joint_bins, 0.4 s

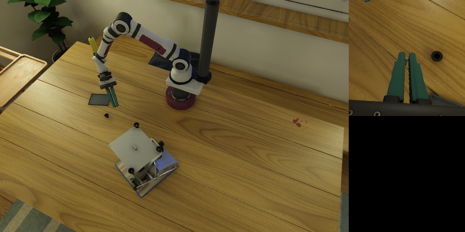R joints 75 50 99 19 77 19, 227 -279 62, 48 52 -71, 61 -77 -15, 6. Camera 768 315 1054, -51 -23 -83, -41 91 -1

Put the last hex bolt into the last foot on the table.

139 147 129 170 153 79 0
